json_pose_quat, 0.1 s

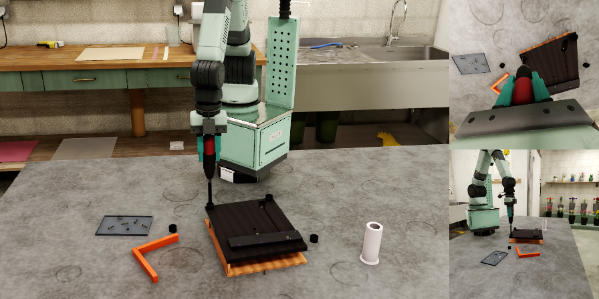R 332 130 219, 3 3 -100, -68 74 0, 34. Camera 1141 840 712, -71 -58 -40, -63 78 0
{"arm": {"position": [0.332, 0.130, 0.219], "rotation": [0.017, -0.363, 0.931, 0.009], "gripper": 0.034}}

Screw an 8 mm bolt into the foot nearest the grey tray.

{"arm": {"position": [0.333, 0.128, 0.220], "rotation": [0.018, -0.363, 0.931, 0.013], "gripper": 0.000}}
